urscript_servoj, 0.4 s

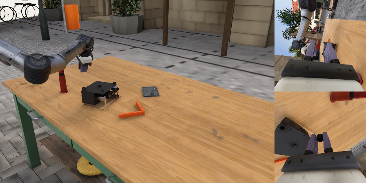R joints 47 46 -46 95 82 -88 36, 537 -261 948, -1 40 -92, 0 92 40, 19. L joints 30 25 -69 112 102 -19 26, 340 -111 949, 1 -100 0, 0 0 -100, 32. Torso joints 370. Base. Camera 78 -1546 1363, 50 78 -39, 84 -54 -2
servoj([0.8241, 0.8060, -0.7992, 1.6507, 1.4252, -1.5361, 0.6293]) # right
rq_move(204) # right
servoj([0.5186, 0.4419, -1.2122, 1.9627, 1.7846, -0.3255, 0.4494]) # left
rq_move(169) # left
set_torso([0.370])
set_base([0.000, 0.000, 0.0000])

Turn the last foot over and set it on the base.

servoj([1.0122, 0.6285, -1.0167, 1.3563, 1.1137, -1.6448, 0.4142]) # right
rq_move(254) # right
servoj([0.5189, 0.4418, -1.2132, 1.9631, 1.7838, -0.3253, 0.4505]) # left
set_base([0.000, 0.000, -0.0001])
